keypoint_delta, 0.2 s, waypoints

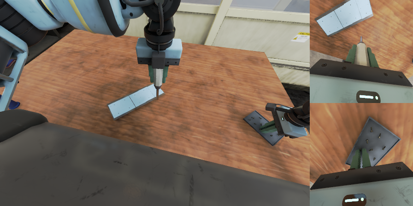R 508 471 148, 0 100 -1, 31 1 95, 7. L 11 258 259, 0 100 0, 100 0 -6, 30. Base. Camera 1246, 0 85 53, 100 0 0

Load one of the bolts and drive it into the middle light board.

R500501500502500507498500493 L500499500485500501515500499 B500500500
